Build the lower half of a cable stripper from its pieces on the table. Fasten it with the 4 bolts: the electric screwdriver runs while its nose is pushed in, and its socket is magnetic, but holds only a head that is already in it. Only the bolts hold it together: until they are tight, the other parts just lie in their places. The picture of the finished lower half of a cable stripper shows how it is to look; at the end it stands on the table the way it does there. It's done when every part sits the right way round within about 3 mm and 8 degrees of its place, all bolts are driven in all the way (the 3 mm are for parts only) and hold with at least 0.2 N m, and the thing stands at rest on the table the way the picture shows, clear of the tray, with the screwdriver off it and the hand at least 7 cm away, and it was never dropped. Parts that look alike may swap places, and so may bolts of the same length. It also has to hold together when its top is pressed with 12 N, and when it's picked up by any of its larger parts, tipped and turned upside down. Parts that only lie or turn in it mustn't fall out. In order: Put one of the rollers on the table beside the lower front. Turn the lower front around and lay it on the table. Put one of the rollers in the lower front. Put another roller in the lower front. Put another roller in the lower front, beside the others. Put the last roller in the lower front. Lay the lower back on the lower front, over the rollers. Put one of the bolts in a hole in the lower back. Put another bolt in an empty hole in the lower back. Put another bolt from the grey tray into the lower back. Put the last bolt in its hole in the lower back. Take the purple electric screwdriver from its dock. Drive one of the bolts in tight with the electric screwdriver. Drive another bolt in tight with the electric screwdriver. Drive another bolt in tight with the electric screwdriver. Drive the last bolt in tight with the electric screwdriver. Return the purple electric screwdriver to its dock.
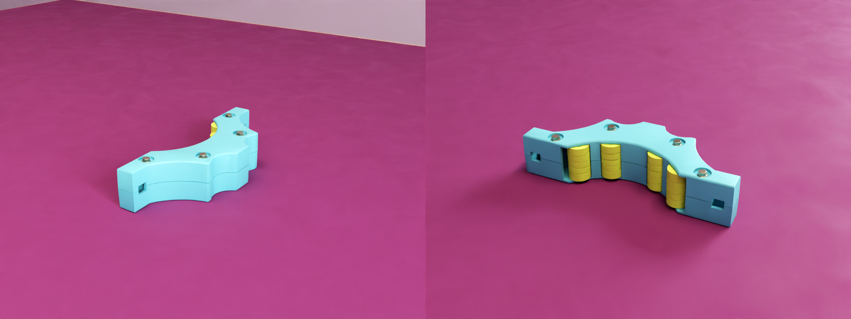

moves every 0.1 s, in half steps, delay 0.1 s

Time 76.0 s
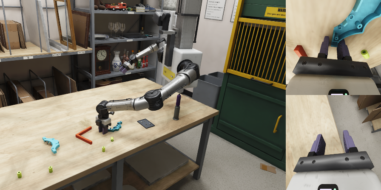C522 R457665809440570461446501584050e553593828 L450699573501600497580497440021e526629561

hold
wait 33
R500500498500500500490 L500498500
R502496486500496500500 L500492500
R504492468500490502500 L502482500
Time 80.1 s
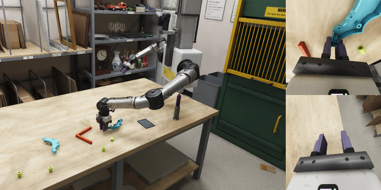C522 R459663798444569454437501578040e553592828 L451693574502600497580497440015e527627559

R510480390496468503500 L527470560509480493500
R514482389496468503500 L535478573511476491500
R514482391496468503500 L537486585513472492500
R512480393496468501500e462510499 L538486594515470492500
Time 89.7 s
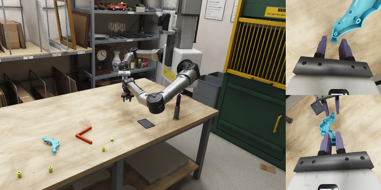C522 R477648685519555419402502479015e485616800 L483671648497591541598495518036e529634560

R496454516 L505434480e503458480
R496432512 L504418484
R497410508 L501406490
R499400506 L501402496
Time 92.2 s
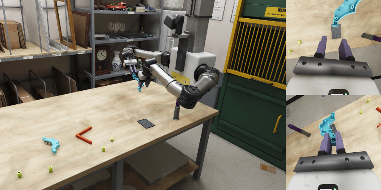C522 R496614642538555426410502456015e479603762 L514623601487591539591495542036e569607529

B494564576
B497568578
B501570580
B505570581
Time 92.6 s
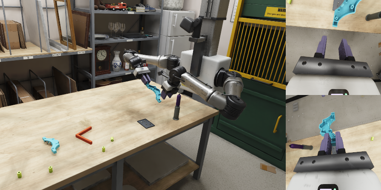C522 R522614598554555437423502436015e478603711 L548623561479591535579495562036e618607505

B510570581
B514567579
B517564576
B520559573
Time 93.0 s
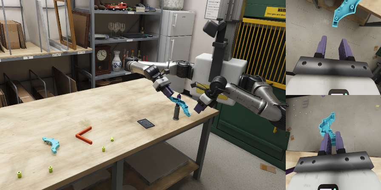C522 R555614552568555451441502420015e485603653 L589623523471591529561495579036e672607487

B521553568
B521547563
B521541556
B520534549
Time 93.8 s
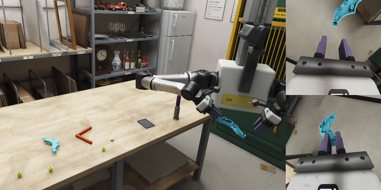C522 R604614502579555475469502405015e509603571 L645623485463591518534495594036e740607476

hold
hold
hold
hold
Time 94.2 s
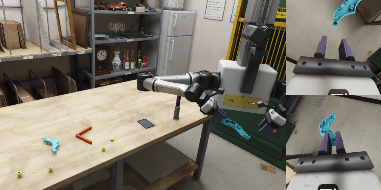C522 R606614500580555476470502405015e511603565 L648623483463591518532495595036e745607476

hold
hold
hold
hold
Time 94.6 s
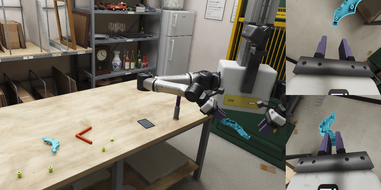C522 R606614500580555476470502405015e511603565 L648623483463591517532495595036e744607476

hold
hold
hold
hold
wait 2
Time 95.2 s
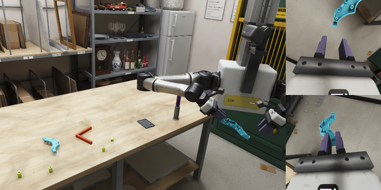C522 R606614499580555476470502405015e511603565 L648623483463591517532495595036e744607476

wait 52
R498498498
R493490489496502498500
R489478478491504493500
R482462463483508490500
R476448449477510487500
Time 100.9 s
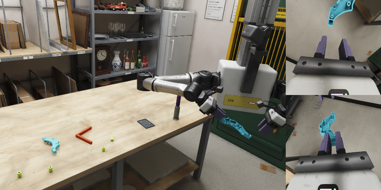C522 R604611496581551472468499405015e511603565 L648623483463591517532495595036e744607476

R472438436472512482500
R469432427468514480500
R463428427468516480500
R457428428468516480500
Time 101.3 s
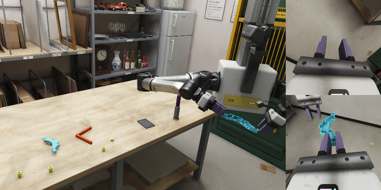C522 R598598483583533455459484410015e511604564 L648623483463591517532495595036e744607476

R448430433470518482500
R440432436470522482500
R437430440470522482500
R437428444472522484500e504504486
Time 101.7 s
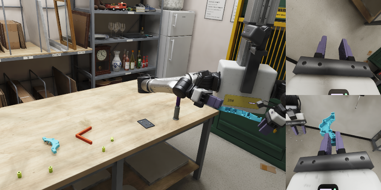C522 R587584468579510439443471423015e512606561 L648623483463591517532495595036e744607476

R432428447472524484500
R423430454474526485500
R414436463476528485500
R407440470476530485500
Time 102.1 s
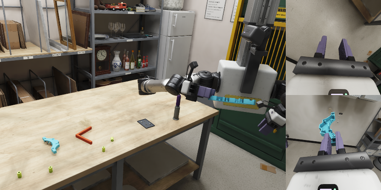C522 R572569457566488426427465441015e513607558 L648623483463591517532495595036e744607476

R403446473477530487500
R402452475479530487500
R402456475481532488500
R400464477484534486500
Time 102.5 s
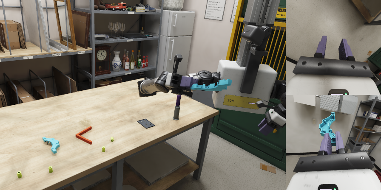C522 R551558451546469417413465465015e514610557 L648623483463591517532495595036e744607476

R395468483486534486500
R393474488488534486500
R392476490488534486500
R394482495489534489500
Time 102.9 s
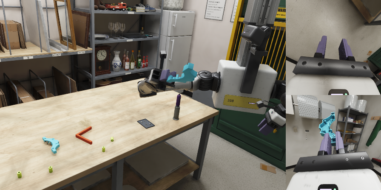C522 R529552447521457412404472491015e514610557 L648623483463591517532495595036e744607476

R393490498491536489500
R393500502494536487500
R394510509498534486500
R393518515502534486500
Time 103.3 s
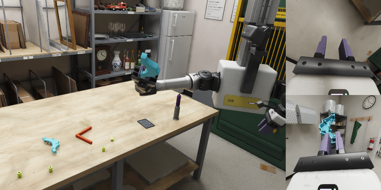C522 R507550446493451413403481518015e514608557 L648623483463591517532495595036e744607476

R393520517502536486500
R395524517502534484500
R397530519502534484500
R398536523504534484500
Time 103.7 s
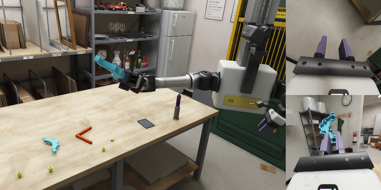C522 R484554448466455418410491542015e513604559 L648623483463591517532495595036e744607476

R402544528506532485500
R405552530508530483500
R413558533512528481500
R421562536513528479500
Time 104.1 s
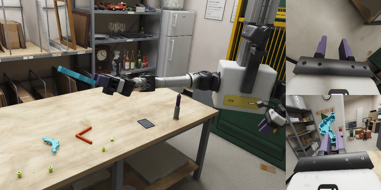C522 R463564453442464426422499562015e512604560 L648623483463591517532495595036e744607476

R422564538513528479500
R423566537513526479500
R425570537513524477500
R433580536515522478500
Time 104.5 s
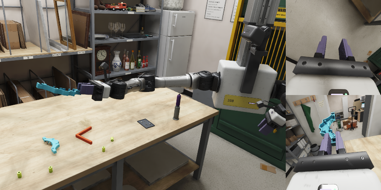C522 R445577460425481437436503576015e512604561 L648623483463591517532495595036e744607476

R443586537517520476500
R453592540519520476500
R458594541519518474500
R459594539517518476500
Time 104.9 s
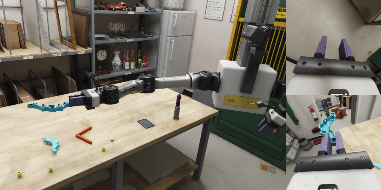C522 R433596468414503449449502586015e512605561 L648623483463591517532495595036e744607476

R463580536515516478500
R470564528512512481500
R477544519508508487500
R484528512505506493500
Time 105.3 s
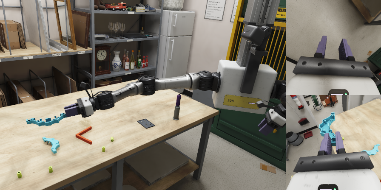C522 R425612474411522459458501591015e513607560 L648623483463591517532495595036e744607476

hold
R498502502500500498500
hold
hold
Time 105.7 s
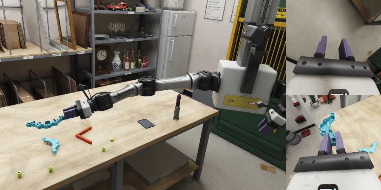C522 R423614475412525461459500591015e513607558 L648623483463591517532495595036e744607476

hold
R500504500 L500506500
R500514500 L500514500
R500526500e500526498 L500526500e500526500
R500536500e500540498 L500536500e498540500
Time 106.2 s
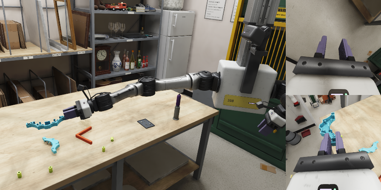C522 R423616475412525461459500591015e513608558 L648625483463591517532495595036e745608476

R500546500e500548500 L500544500e498548500
R500550500e500552500 L500550500e500550500
R500558498e500560500 L500558500e500558500
R500564500e498566500 L500564500e500566498
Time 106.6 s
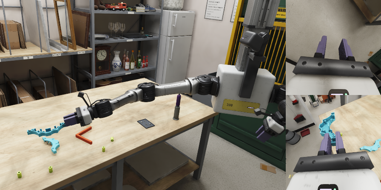C522 R423625475412525461459500591015e513618558 L648634483463591518532495595036e744618476

R500568500e498570502 L500568500e500570498
R500572500e496572501 L500572502e500572498
R500572500e496574503 L500572500e501572496
R500570500e494574503 L500572500e501572494
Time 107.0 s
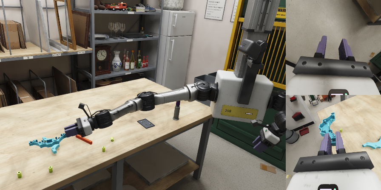C522 R423640475412525460459500591015e514633558 L648649483463591517532495595036e744633477

R500570498e491574505 L500570500e501570494
R500566498e489570505 L500566500e501566492
R498560498e487564506 L500560500e501562490
R498552500e485558508 L500552500e500554488
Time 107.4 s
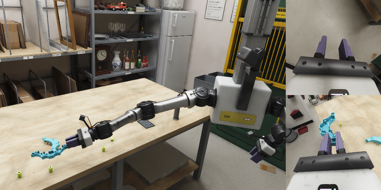C522 R423656476412525460459501591015e515648557 L648665483463591518532495595036e744648478

R498544498e485552508 L500544500e500546486
R498534498e485542508 L500536500e502538486
R498524498e485532508 L500526500e502528486
R498514500e485522508 L500516498e502518488
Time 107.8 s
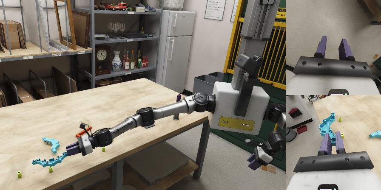C522 R423666476412525460459500591015e515658557 L648675483463591517532495595036e744658478

Re487510506
L500500500e501500492
Re494502503
hold
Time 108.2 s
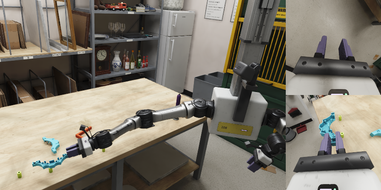C522 R423667476412525461459500591015e514661558 L648677483463591518532495595036e744661476

hold
hold
hold
R500502498
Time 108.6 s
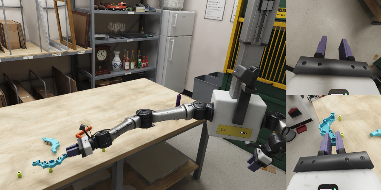C522 R423667476412525461459501591015e513660559 L648676483463591517532495595036e744661476

hold
hold
hold
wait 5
R500506500
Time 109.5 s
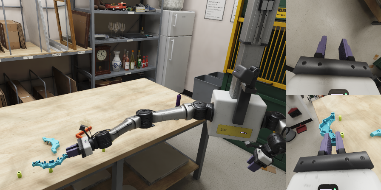C522 R423667475412525461459500591015e513660558 L648677483463591517532495595036e744661476

R498512500
R498520500
R498530502
R498540502500500502500
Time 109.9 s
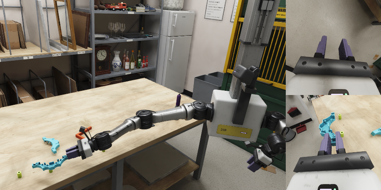C522 R423671475412525461459500591015e513661558 L648677483463591517532495595036e744661476

R498546504
R498550504
R499548504
R502538502
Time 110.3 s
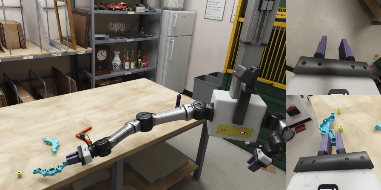C522 R422681476411524460459500591015e514665557 L648677483463591517532495595036e744661476

R502530502
R500520500
R500512498
R500504500500502500500
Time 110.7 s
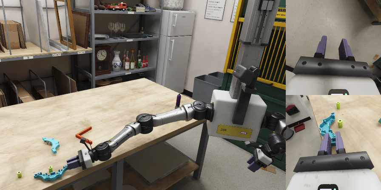C522 R423687476411524461459500591015e515668557 L648677483463591517532495595036e744661476

R502500502
R503498504500502500500
R505498507500504500500
R507500509500506500500
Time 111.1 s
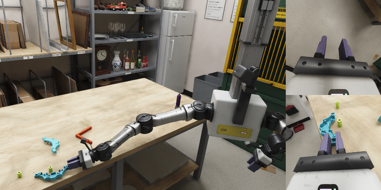C522 R423687477411524462461500592015e514668557 L648677483463591517532495595036e744661476

R509500511500506500500
R512500514500508500500
R516500518500508500500
R519500523500510500500
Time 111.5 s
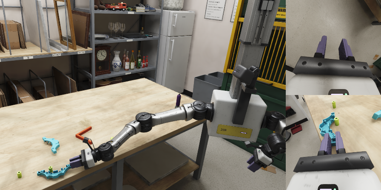C522 R426687479409524467466500594015e513668561 L648677483463591517532495595036e744661476

R523500527500512500500
R528500530500516500500
R532500534500516500500
R536500537500516500500
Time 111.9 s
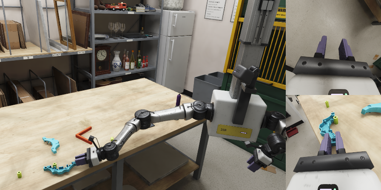C522 R431687485406524476476500597015e511667568 L648677483463591518532495595036e744661476

R538502537500518500500
R538502535500518500500
R540502535500518500500
R544500534500516500500
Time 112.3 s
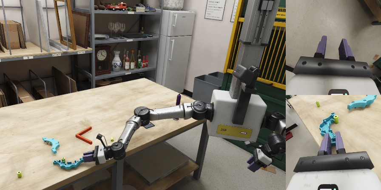C522 R439687493404524488488500599015e510665575 L648677483463591518532495595036e744661476

R546500534502516500500
R546502534502516500500
R546502534500516500500
R544502534500514500500
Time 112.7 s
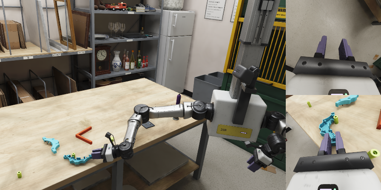C522 R449687500403524500499500600015e509664580 L648677483463591518532495595036e744661476

R542500532500514500500
R541500527500512498500
R540498521500510498500
R534500518500510500500
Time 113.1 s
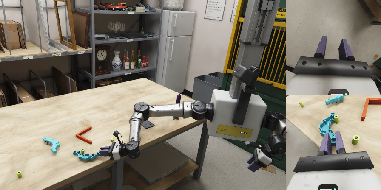C522 R458687507403525508509500600015e509662584 L648677483463591518532495595036e744661476

R526502515500508500500
R519502512500506500500
R511500509
R507498507
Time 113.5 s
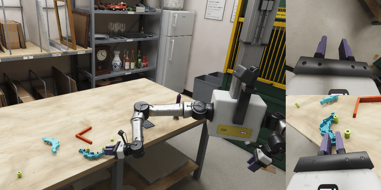C522 R463687510404525513514500599015e509662585 L648677483463591517532495595036e744661476

R503498504500502500500
R500500500
R494500497500498500500
R489494493
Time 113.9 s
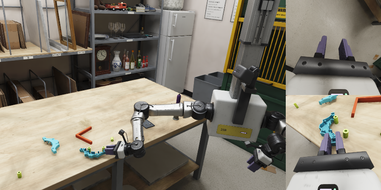C522 R463687510404525514514500599015e509661586 L648677483463591517532495595036e744661476

R483486490500496500500
R478474485500494500500
R474466483500494502500
R476460485500494502500
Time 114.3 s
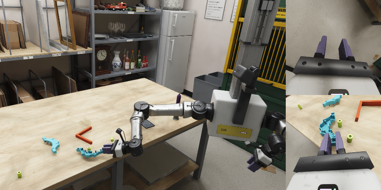C522 R459683508404525511511500599015e509661585 L648677483463591517532495595036e744661476

R481460488500494500500
R487468492
R493480495500498500500
hold
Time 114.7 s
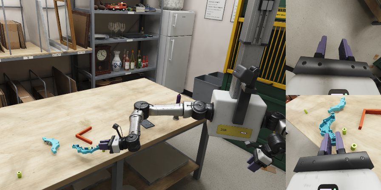C522 R456676506403525508508500600015e509660585 L648677483463591517532495595036e744661476

R500498500
R500500500
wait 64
R500498502
R496496501
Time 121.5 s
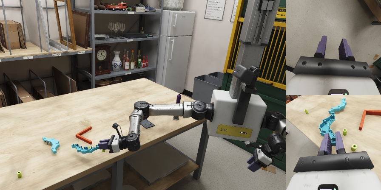C522 R456675505403525507507500600015e509660585 L648677483463591517532495595036e744661476

R492494501500498500500
R478492501500492500500
R460492501500488498500
R437490502501482496500
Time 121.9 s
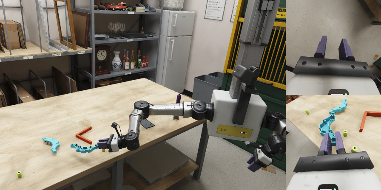C522 R453674505403525505505500600015e509659586 L648677483463591517532495595036e744661476

R421488502499474496500
R410484507499470496500
R406484510501470496500
R404486508501468496500
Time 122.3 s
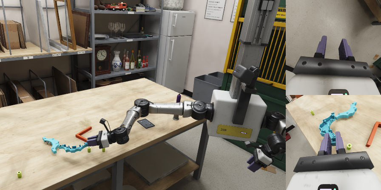C522 R438672506405528488488500599015e509657590 L648677483463591517532495595036e744661476

R405488504501468496500
R413494501501472496500
R428502499501476496500
R447510501500482498500
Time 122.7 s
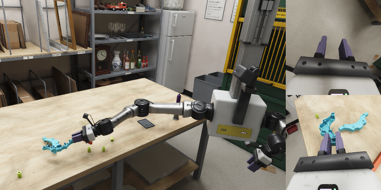C522 R418669508411531468466500594015e509657588 L648677483463591517532495595036e744661476

R465516504500488500500
R484518502
R494514499500498500500
R498508498
